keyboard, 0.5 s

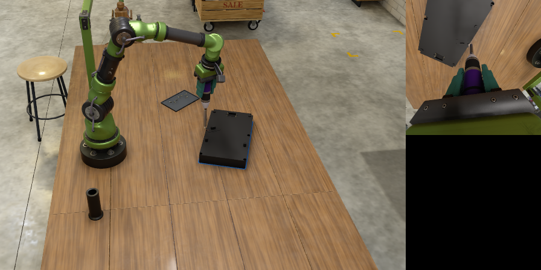R 35 919 1461, -11 98 16, -83 0 -56, 39. Camera 1902, 2 61 79, 100 -3 0

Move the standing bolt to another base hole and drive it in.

> a4 r1 s3 q3 x38
